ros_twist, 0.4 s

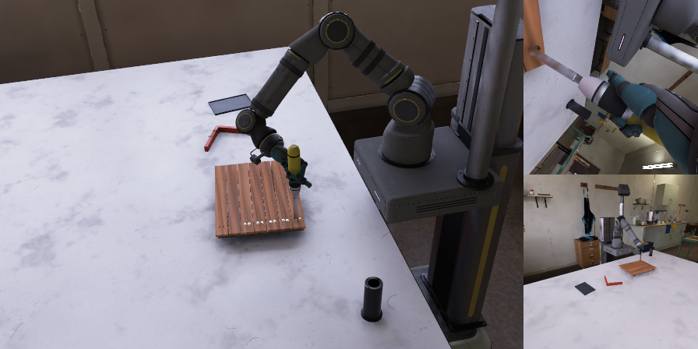R 395 125 930, 17 90 -40, -99 16 -6, 0, tips 56 80 66, 17 26 62, 4 23 51. Base. Camera 614 1220 1802, -10 -80 -59, -98 17 -6

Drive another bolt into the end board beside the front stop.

twist: {linear: {x: 0.001, y: 0.001, z: 0.000}, angular: {x: 0.00, y: 0.00, z: 0.00}}
gripper: {position: 0.000}
thumb: {thumb_x: 0.000, thumb_y: 0.000, thumb_z: 0.000}
index: {index_x: 0.000, index_y: 0.000, index_z: 0.000}
middle: {middle_x: 0.000, middle_y: 0.000, middle_z: 0.000}
cmd_vel: {linear: {x: 0.000, y: 0.000}, angular: {z: 0.000}}
